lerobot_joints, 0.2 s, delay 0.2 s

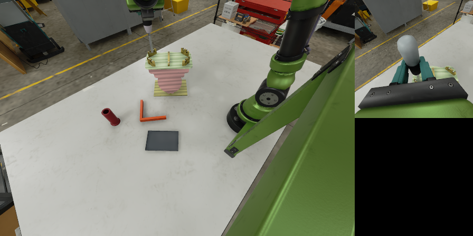R joints -7 15 41 88 -99 91 -113, 468 165 1141, 75 -44 -49, -51 -86 -1, 32. Camera 28 452 1291, 36 -36 -86, -71 -71 0
{"j1.pos": -7.2, "j2.pos": 14.7, "j3.pos": 41.1, "j4.pos": 88.3, "j5.pos": -98.6, "j6.pos": 90.8, "j7.pos": -112.8, "grip.pos": 34}

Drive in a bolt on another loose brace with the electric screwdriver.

{"j1.pos": -0.5, "j2.pos": 7.1, "j3.pos": 44.4, "j4.pos": 98.7, "j5.pos": -88.4, "j6.pos": 73.7, "j7.pos": -109.8, "grip.pos": 24}
